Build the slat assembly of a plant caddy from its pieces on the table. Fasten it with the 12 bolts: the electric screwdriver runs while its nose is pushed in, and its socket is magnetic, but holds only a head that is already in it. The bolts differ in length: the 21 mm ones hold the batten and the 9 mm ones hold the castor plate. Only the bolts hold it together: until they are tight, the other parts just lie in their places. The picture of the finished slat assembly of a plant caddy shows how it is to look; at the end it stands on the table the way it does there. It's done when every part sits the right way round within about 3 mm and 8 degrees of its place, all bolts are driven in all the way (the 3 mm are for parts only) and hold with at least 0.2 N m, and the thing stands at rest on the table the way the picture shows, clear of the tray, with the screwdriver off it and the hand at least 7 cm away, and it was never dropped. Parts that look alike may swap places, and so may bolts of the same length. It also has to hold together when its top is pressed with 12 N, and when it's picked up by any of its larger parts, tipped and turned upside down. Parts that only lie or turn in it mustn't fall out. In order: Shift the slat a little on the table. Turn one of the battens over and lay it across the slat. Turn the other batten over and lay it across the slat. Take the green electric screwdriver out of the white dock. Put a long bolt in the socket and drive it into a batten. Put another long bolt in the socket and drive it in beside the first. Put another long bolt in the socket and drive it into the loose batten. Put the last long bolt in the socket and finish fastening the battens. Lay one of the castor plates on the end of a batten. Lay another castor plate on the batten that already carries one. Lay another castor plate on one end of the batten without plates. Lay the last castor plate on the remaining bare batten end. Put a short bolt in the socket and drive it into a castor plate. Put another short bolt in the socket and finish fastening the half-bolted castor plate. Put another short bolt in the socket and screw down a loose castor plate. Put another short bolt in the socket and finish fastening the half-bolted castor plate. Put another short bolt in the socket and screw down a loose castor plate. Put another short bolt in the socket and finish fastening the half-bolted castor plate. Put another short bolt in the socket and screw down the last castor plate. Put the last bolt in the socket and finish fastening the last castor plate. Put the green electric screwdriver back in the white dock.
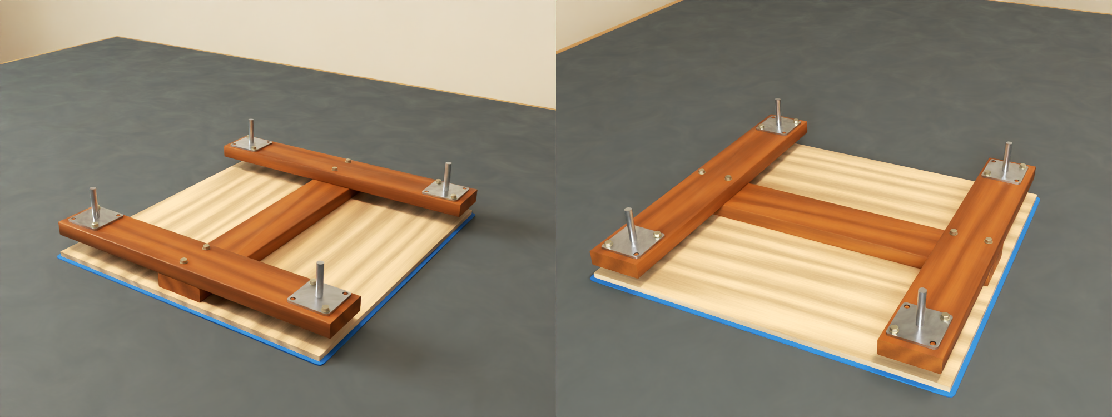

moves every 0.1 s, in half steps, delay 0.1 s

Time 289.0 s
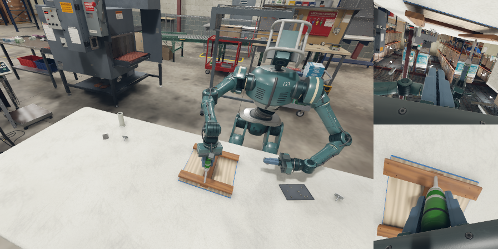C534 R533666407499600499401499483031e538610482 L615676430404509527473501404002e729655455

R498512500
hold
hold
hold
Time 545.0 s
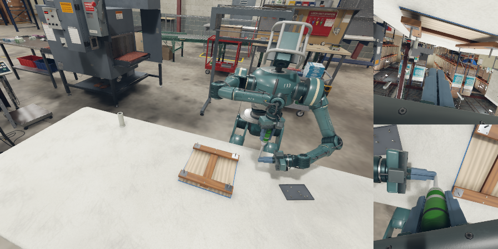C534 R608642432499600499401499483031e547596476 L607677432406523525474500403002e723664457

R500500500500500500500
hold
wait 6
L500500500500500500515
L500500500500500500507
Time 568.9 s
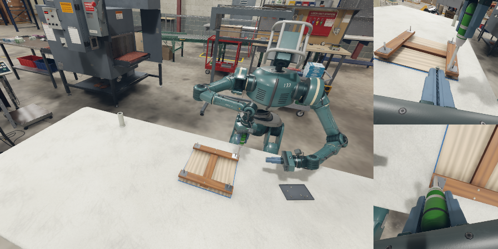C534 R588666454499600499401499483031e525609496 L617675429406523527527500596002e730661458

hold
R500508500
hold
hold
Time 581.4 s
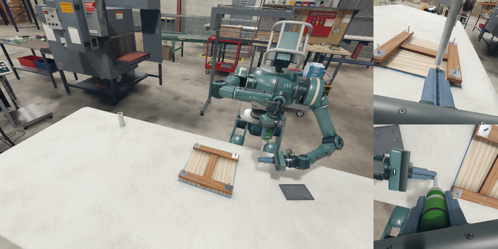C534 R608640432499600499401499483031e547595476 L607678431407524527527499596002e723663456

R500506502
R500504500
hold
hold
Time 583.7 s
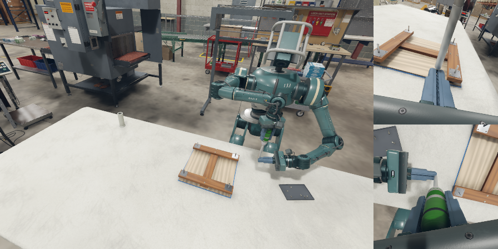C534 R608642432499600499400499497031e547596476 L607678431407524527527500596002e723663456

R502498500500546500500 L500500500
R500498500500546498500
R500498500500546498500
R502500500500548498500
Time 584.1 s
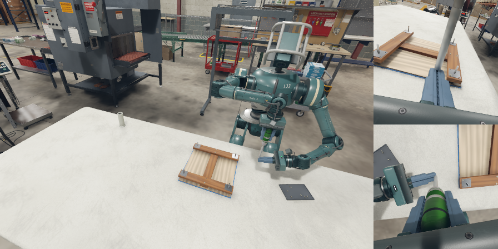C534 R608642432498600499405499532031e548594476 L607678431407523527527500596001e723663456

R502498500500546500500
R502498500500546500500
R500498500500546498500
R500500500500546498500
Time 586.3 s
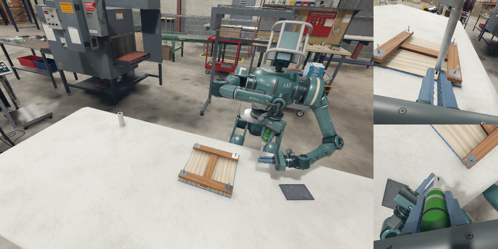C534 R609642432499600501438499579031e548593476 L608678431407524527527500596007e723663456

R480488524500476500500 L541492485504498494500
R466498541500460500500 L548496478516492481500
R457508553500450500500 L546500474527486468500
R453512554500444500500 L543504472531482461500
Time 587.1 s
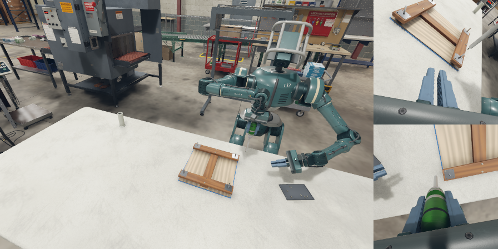C534 R591645453499600499402499517031e528598493 L627679420420556522495458591007e735645447

R458518551500448502500 L541512469528468458500
R466530541502456500500 L541512469526468458500
R477540530502470500500 L541514467526464458500
R489544515500486500500 L541516467522462458500
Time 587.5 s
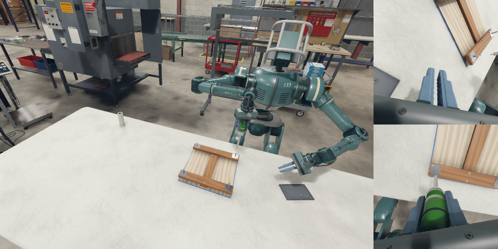C534 R584652462499600499401499485031e521602503 L636682413437576517458449575007e735638443

R498544504 L543516470520460460500
R500532500 L543516470515456461500
R500520500 L543518470513456461500
R500516502 L541516469513456463500
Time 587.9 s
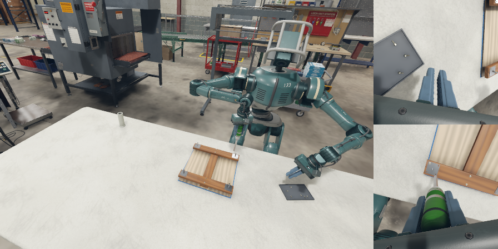C534 R583659463499600499401499483031e520606504 L644685407456589511427457553007e733634439

R500514500 L541518469509454463500
L543520470503452464500
L543520468501452466500
L543520470499452466500
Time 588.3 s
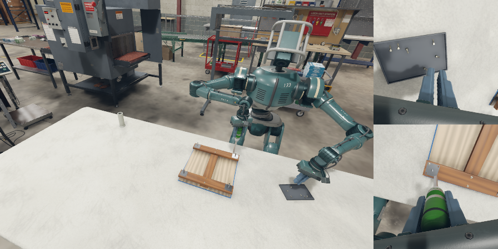C534 R583662463499600499401499483031e520607504 L654689400479598504404479519007e729632437

L536520475499458470500
L525520484500470480500
L513520491499482488500e489500493
Re500494498 L506524497
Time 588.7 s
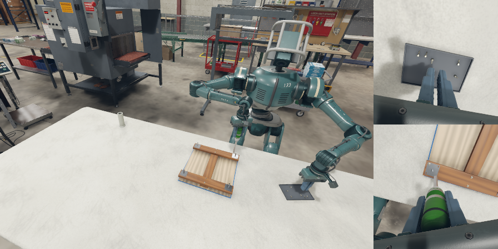C534 R583662463499600499401499483031e520607504 L661694396498600501400498492007e725632435

L502520498
R500498500
L500502500
hold
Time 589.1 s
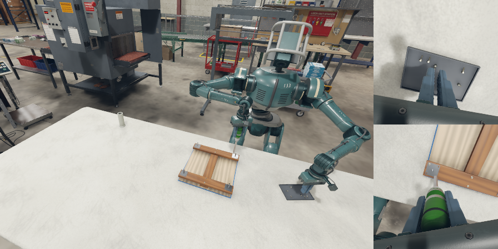C534 R583661463499600499401499483031e520606504 L661697395499600500400499491007e725633435

hold
hold
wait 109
R500502500 L499510506
R502508500 L499524512500498500500
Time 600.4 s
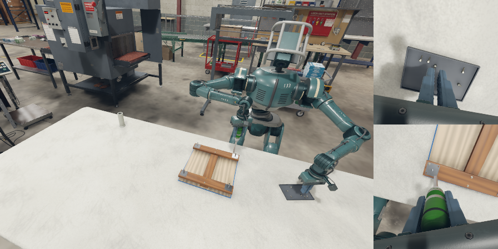C534 R583662463499600499401499483031e520607504 L661698396499600500400499491007e725633435

R502510500 L499530512
R500508500 L497528510500498500500
R500504500 L499522508
R500502500 L500516504
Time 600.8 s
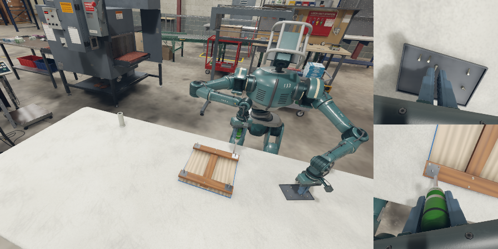C534 R584664463499600499401499483031e520608504 L661704398499600501401499489007e725636436

L500514500
L500514500
L502508500
hold
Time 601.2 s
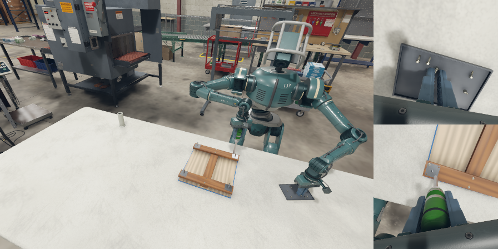C534 R584664463499600499401499483031e520608504 L661706398499600500401499489007e724637436

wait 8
L500502500500500500493
R500502500
R500504498
R500504498 L498502500500500500500
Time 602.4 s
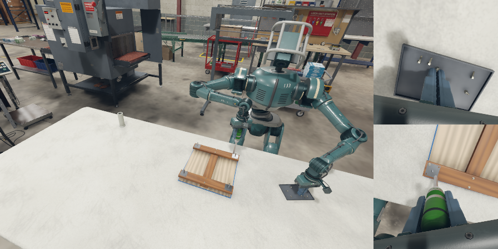C534 R584665463499600499401499483031e520608504 L661706398499600500401499489002e724637436

hold
hold
R500502500
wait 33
L498500502
R500504500 L496484502
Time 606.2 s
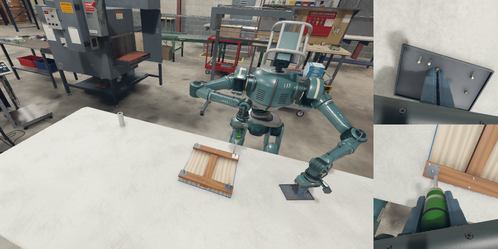C534 R584665463499600499401499483031e520608504 L661706398499600500401500489002e724637436

R500508500 L494464503500502502500
R500510500 L483454509501516512500
R500510500 L473456516502532522500
R500510500 L466464521502542528500e525486508
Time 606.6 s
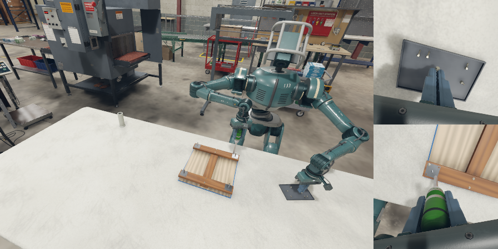C534 R584665463499600499401499483031e520608504 L659699400493600501400493498002e727635437

L462470525501546532500
L462472527499548534500
R500508500 L461472529497546534500
L462472527493544536500
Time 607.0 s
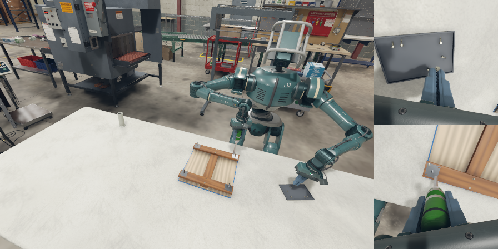C534 R584666463499600499401499483031e520608504 L650691406468594508413467536002e732634439

L460474527489544537500
L462478527487542537500
R500508500 L460478525487542537500
L462478525485540539500
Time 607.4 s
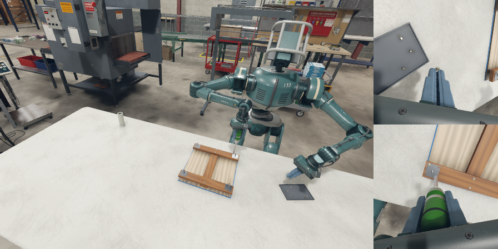C534 R584666463499600499401499483031e520608504 L642686411448585513437452561002e735636442

L462480527481538538500
R500508500 L462482525477536538500
L462482525475534540500
L462484527474532542500
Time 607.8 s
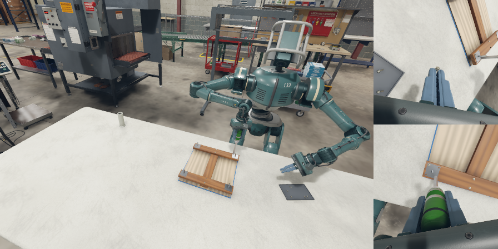C534 R584666463499600499401499483031e520608504 L633682417430568519473450582002e736641446

L461484529474530542500
R500508502 L464486527470526542500
L464488525466522541500e494536522
L464488525464520543500
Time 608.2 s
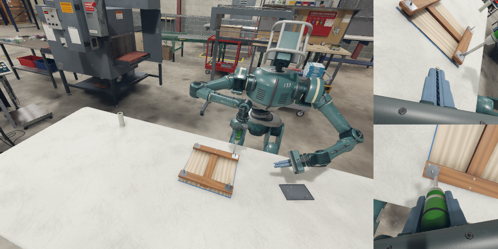C534 R584666463499600498401499483031e520609504 L625678423415548523507467594002e735649450

L466490525466518541500
L472492522471516536500
R500508500 L479494516477514530500
L487496511487508517500
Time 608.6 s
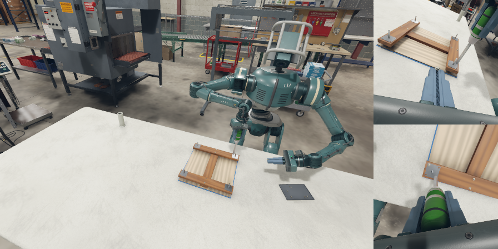C534 R584666463499600498401499483031e520609504 L618676428407527526525494597002e731659456

hold
hold
L500502498500500500500
hold
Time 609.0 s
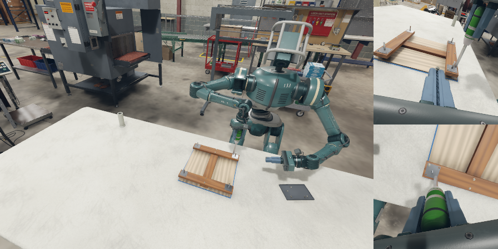C534 R584666463499600499402499482031e520609504 L617675429407524527527499596002e730659457

L500500500
hold
hold
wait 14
R500502502
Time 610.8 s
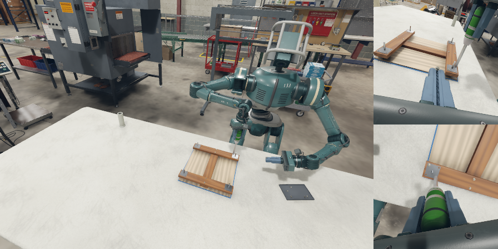C534 R584666463499600498401499483031e520609504 L617675429407523527527499596002e730659457

R498496502
R498496502
hold
R500502502
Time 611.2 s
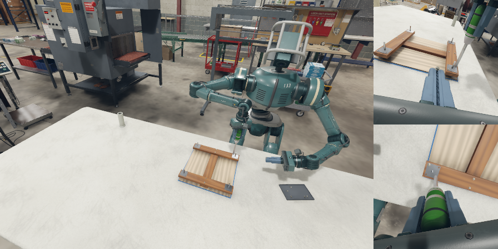C534 R583665463499600498401499483031e520608504 L617675429407523527527499596002e730659457

R500506500
R500510500
R500512500
hold
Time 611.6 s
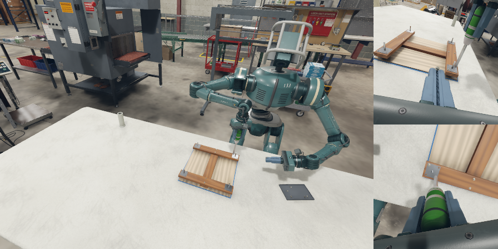C534 R584666463499600498402499482031e520609504 L617675429407523527527499596002e730659457

hold
hold
hold
hold
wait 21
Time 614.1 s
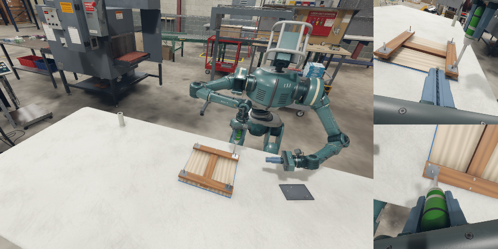C534 R584666463499600498401499483031e520609504 L617675429407523527527499596002e730659457

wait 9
R498504502 L498500500
R498484500 L486504503
R500462498 L475506506
R509434487 L471506508
R522418474 L475506508
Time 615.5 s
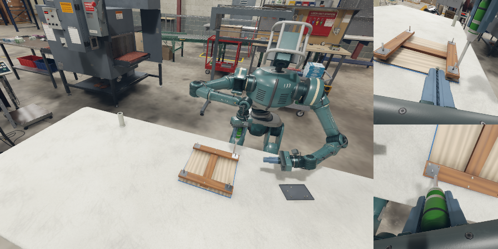C534 R584658462499600499401499483031e521605503 L612676430407523527527499596002e727661456

R536424455 L479506506
R545434440e547460438 L484506505
R550440434 L488504503
R552444432 L490504503
